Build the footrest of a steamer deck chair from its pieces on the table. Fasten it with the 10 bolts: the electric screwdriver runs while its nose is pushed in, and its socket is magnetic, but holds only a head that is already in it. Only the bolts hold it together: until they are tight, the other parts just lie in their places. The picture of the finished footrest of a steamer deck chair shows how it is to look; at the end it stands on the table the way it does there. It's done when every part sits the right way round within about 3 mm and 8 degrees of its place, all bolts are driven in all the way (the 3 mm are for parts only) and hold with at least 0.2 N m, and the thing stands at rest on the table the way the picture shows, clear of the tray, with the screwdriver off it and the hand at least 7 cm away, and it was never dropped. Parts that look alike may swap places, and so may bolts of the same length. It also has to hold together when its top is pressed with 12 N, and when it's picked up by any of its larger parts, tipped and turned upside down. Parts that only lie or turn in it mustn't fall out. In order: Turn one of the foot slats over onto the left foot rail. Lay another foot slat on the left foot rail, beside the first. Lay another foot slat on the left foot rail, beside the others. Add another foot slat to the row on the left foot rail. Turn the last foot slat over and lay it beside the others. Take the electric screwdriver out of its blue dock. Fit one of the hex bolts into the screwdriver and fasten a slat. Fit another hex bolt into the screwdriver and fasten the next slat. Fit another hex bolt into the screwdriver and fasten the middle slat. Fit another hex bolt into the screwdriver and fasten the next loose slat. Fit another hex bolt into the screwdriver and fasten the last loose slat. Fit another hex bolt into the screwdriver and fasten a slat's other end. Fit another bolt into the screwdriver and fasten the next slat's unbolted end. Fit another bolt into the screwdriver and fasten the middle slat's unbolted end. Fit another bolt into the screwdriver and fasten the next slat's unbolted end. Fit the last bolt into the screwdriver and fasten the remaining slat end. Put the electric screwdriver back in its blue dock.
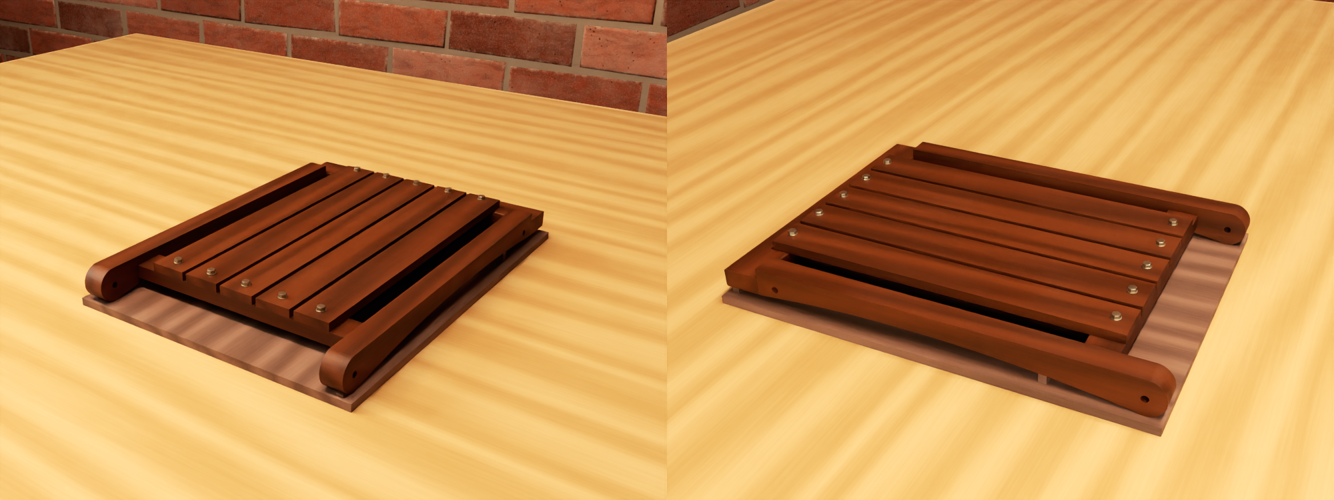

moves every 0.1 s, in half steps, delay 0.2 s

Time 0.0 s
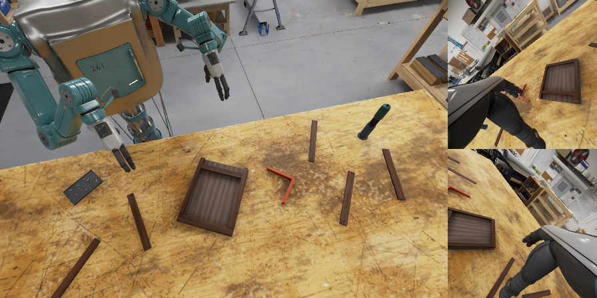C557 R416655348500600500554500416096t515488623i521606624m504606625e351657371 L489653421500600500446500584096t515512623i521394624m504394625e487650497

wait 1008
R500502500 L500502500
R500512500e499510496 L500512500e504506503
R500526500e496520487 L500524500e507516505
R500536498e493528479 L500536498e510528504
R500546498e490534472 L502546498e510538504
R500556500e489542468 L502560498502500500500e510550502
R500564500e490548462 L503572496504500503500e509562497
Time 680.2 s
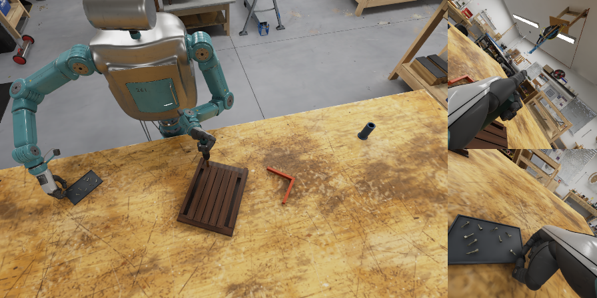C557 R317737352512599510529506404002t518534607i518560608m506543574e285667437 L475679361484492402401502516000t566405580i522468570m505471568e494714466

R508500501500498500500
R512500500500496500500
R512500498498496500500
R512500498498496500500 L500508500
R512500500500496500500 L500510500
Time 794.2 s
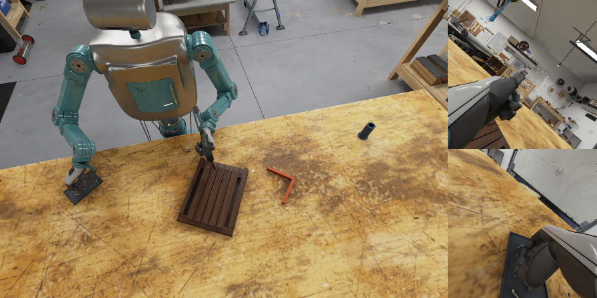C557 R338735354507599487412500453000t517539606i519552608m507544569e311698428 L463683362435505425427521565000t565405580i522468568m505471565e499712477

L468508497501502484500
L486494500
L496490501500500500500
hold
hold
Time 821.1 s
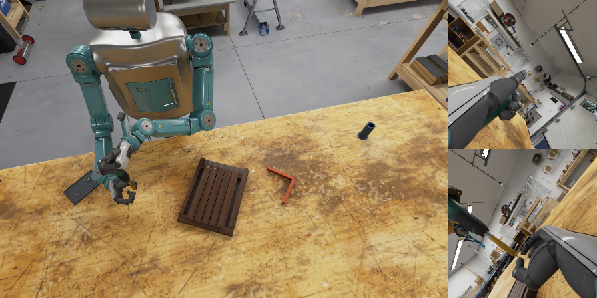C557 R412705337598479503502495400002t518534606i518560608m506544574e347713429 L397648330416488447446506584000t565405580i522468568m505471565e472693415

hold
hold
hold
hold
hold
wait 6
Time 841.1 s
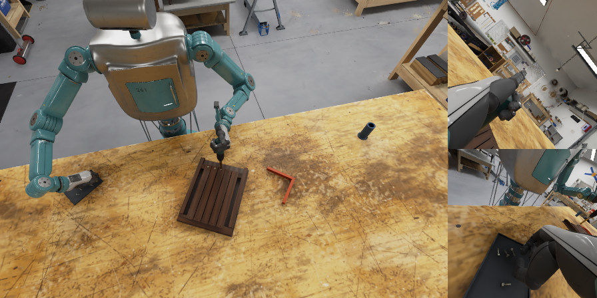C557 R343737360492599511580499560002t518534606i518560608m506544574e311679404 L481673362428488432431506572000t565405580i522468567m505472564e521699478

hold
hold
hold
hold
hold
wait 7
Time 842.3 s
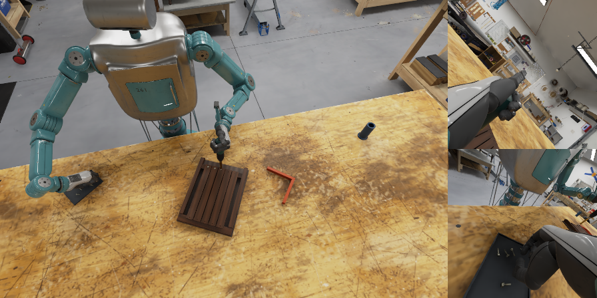C557 R343737360492599511580499560002t518534606i518560608m506544574e311679404 L481673362428488432431506572000t565405580i522468567m505472564e521699478

hold
hold
hold
hold
hold
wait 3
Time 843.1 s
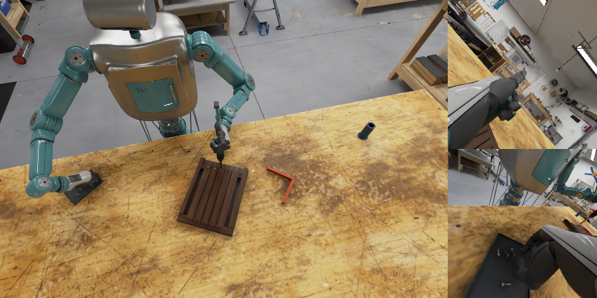C557 R343737360492599511580499560002t518534606i518560608m506544574e311679404 L481673362428488432431506572000t565405580i522468567m505472564e521699478

hold
hold
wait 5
L500502500
L500504500
L500504500
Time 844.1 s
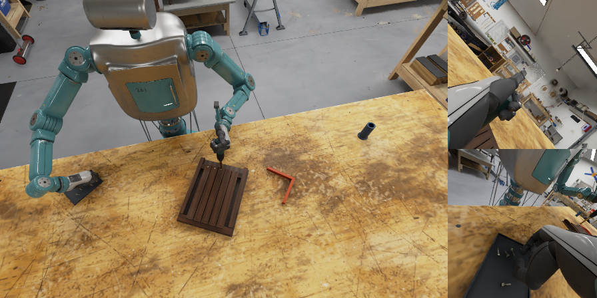C557 R343737360492599511580499560002t518534606i518560608m506544574e311679404 L481673362428488432431506572000t565405580i522468567m505472564e521699478

L500504500
L500504500
L500504500
L500504502
L500506502
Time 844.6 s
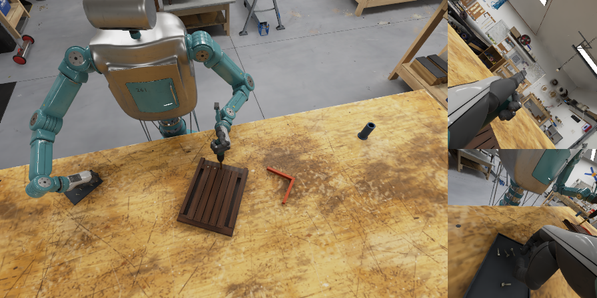C557 R343737360492599511580499560002t518534606i518560608m506544574e311679404 L481675362428488432431506572000t565405580i522468567m505472564e520700478

L500506500
hold
hold
L500504500
hold
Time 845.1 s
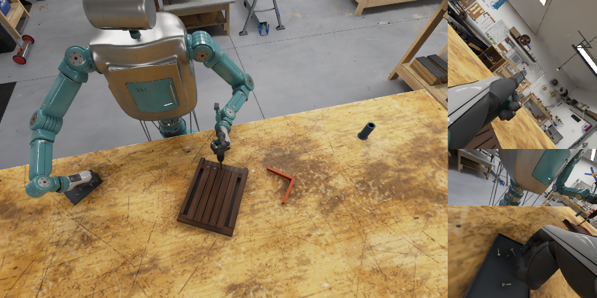C557 R342737360492599511580499560002t518534606i518560608m506544574e311679404 L481676362428489432431506572000t565405580i522468567m505472565e520700479

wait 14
L500498500
L500494500
L500492500
L500490500e505498497
Le505498497
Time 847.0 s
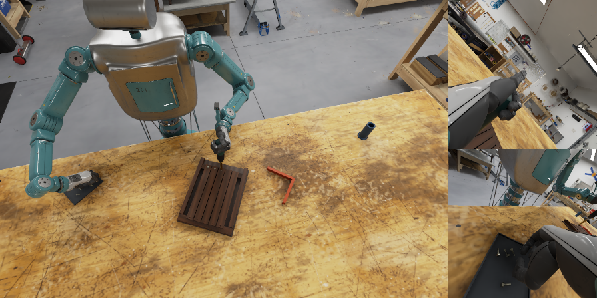C557 R343737360492599512580499560002t518534606i518560608m506544574e311679404 L481675362428489432431506572000t565405580i522468567m505472564e520700478

Le504496499
Le504496499
hold
hold
hold
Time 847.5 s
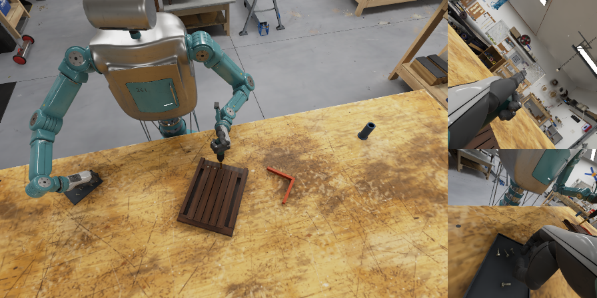C557 R343737360492599511580499560002t518534606i518560608m506544574e311679404 L481674362428488432431506572000t565405580i522468567m505472564e520700478

hold
hold
hold
hold
hold
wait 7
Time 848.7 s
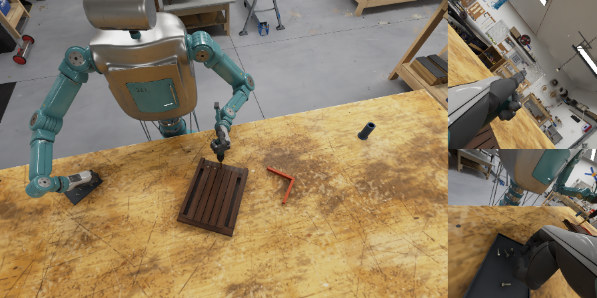C557 R343737360492599511580499560002t518534606i518560608m506544574e311679404 L481674362428488432431506572000t565405580i522468567m505472564e520700478

hold
hold
hold
hold
hold
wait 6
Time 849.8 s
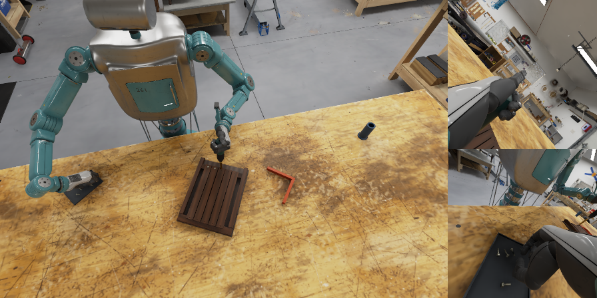C557 R343737360492599511580499560002t518534606i518560608m506544574e311679404 L481674362428488432431506572000t565405580i522468567m505472564e520700478

hold
hold
hold
hold
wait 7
Le504496499
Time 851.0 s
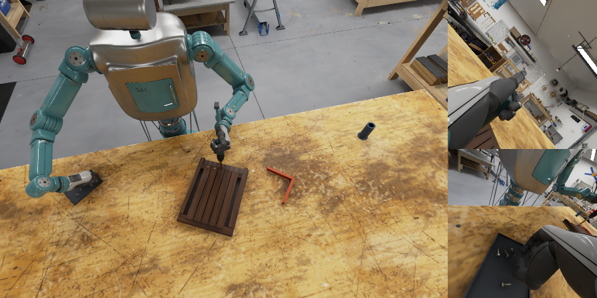C557 R343737360492599511580499560002t518534606i518560608m506544574e311679404 L481674362428488432431506572000t565405580i522468567m505472564e520700478

L500498500
hold
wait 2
L500500500
L500502500
L500506500
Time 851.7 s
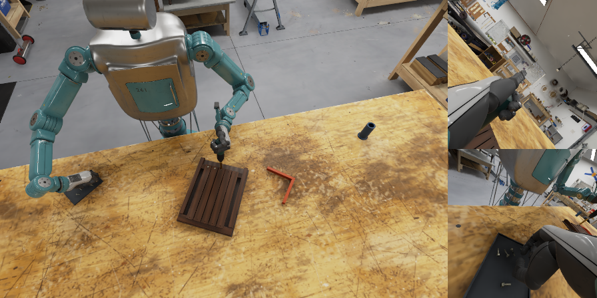C557 R343737360492599511580499560002t518534606i518560608m506544574e311679404 L481674362428488432431506572000t565405580i522468567m505472564e520700478

L500506500
L500506500
hold
hold
hold
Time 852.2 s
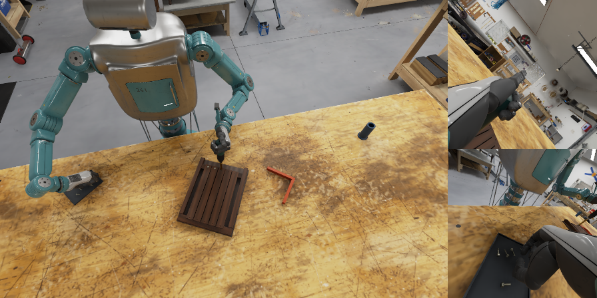C557 R342737360492599511580499560002t518534606i518560608m506544574e311679404 L481675362428488432431506572000t565405580i522468567m505472564e520700479

hold
hold
L500502500
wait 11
L500500500
L500496500e502500498
L500492500
L500490500
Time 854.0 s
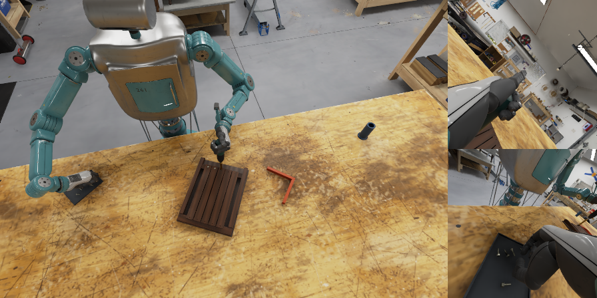C557 R342737360492599511580499560002t518534606i518560608m506544574e311680404 L481675362428489432431506572000t565405580i522468567m505472565e520700478

L500490500
hold
hold
hold
hold
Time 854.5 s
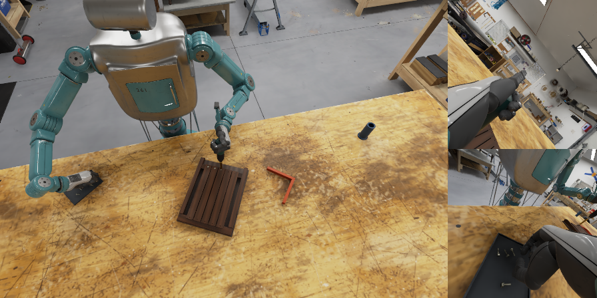C557 R342737360492599511580499560002t518534606i518560608m506544574e311680404 L481674362428489432431506572000t565405580i522468567m505472564e521700478

hold
hold
hold
hold
hold
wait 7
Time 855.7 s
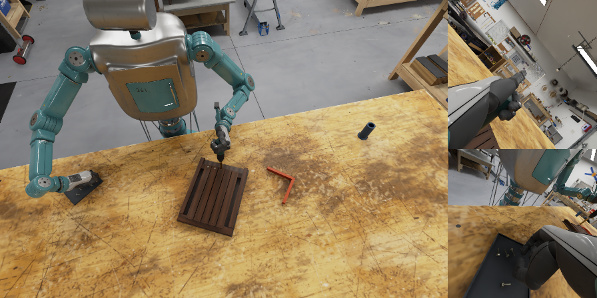C557 R343737360492599511580499560002t518534606i518560608m506544574e311680404 L481674362428488432431506572000t565405580i522468567m505472564e521700478

hold
hold
hold
hold
hold
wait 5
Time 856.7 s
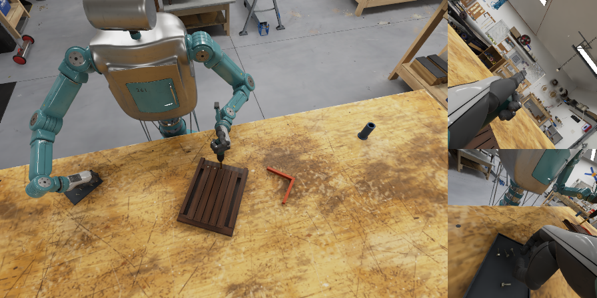C557 R343737360492599511580499560002t518534606i518560608m506544574e311680404 L481674362428488432431506572000t565405580i522468567m505472564e521700478

hold
hold
hold
hold
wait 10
L500500502
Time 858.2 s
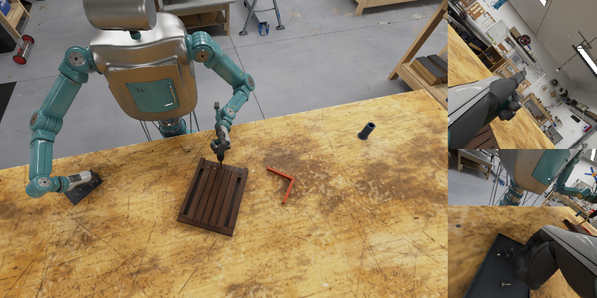C557 R343737360492599511580499560002t518534606i518560608m506544574e311680404 L481674362428488432431506572000t565405580i522468567m505472564e521700478

L500502502
L500502500
L500502498
L498502500
L498504500
L500504500
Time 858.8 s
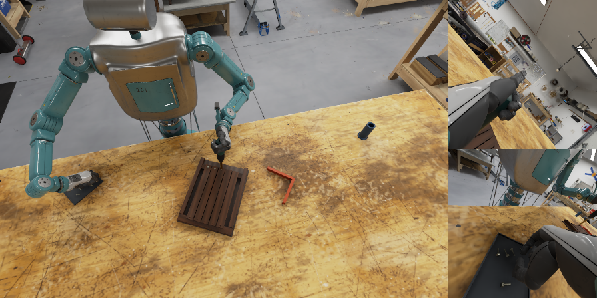C557 R343737360492599511580499560002t518534606i518560608m506544574e311680404 L481675362428488432431506572000t565405580i522468567m505472564e520700478

L500506500
L500506500
L500508500
hold
L502506500
L500498500
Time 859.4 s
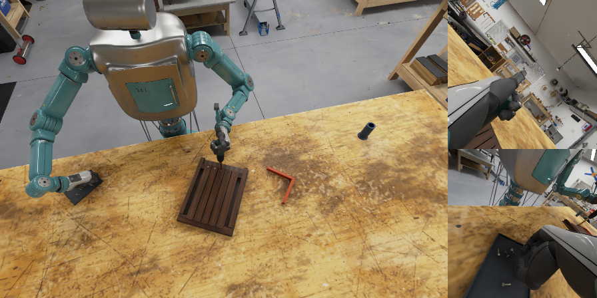C557 R342737360492599511580499560002t518534606i518560608m506544574e311680404 L481676362428489432431506572000t565405580i522468567m505472565e520700478

hold
L500500498500500500500
hold
hold
hold
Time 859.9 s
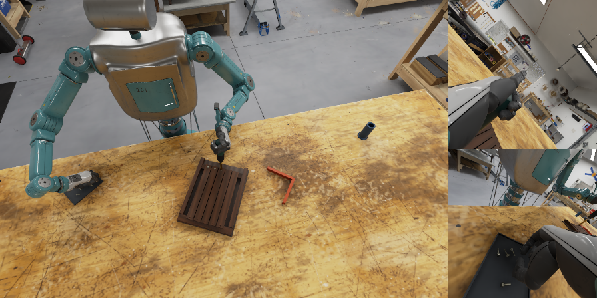C557 R342737360492599511580499560002t518534606i518560608m506544574e311680404 L481675362428489432431506572000t565405580i522468567m505472565e520700478

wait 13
L500498500
L500496500
L500494500
hold
hold
hold
L500498500
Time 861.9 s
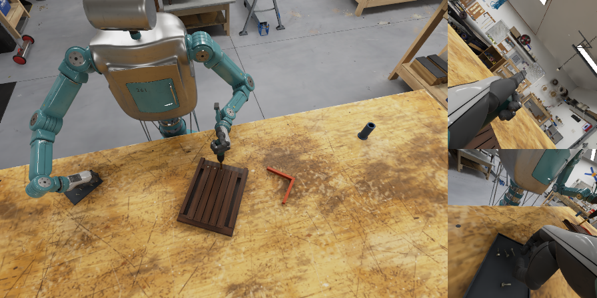C557 R343737360492599511580499560002t518534606i518560608m506544574e311680404 L481675362428489432431506572000t565405580i522468567m505472564e520700478

hold
hold
hold
hold
hold
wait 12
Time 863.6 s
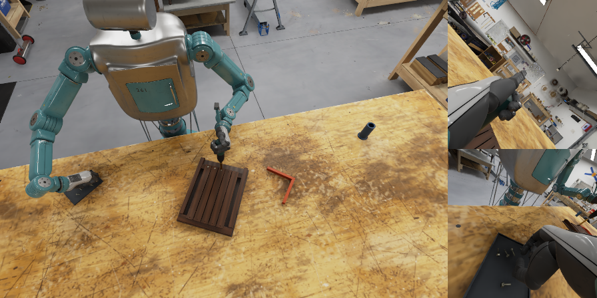C557 R343737360492599511580499560002t518534606i518560608m506544574e311680404 L481675362428489432431506572000t565405580i522468567m505472564e520700478

hold
hold
hold
hold
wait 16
L498496502
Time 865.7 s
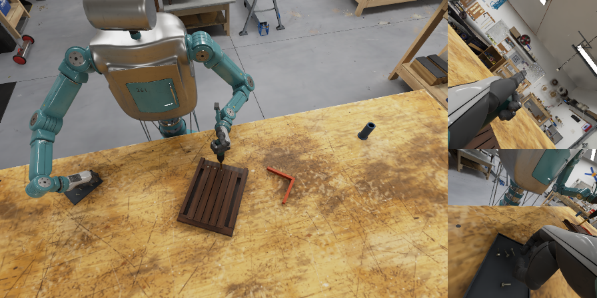C557 R343737360492599511580499560002t518534606i518560608m506544574e311680404 L481675362428489432431506572000t565405580i522468567m505472564e520700478

hold
hold
L500500502
L500502502
L500504500
